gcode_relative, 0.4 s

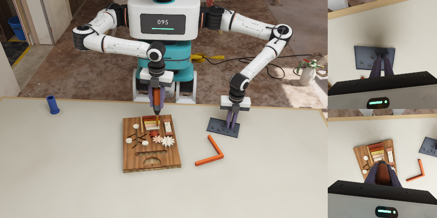R 423 -8 177, 0 0 -100, 17 99 0, 33. L 369 338 15, 0 0 -100, 5 100 0, 10. Base. Camera 1364 76 975, -75 -4 -66, -6 100 0

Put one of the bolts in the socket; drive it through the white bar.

T1 G91 G1 X0.7 Y-0.2 Z-3.1 A0.0 B0.0 C0.0 S23.5
T2 G91 G1 X2.0 Y0.1 Z0.0 A0.0 B0.0 C0.0 S10.3
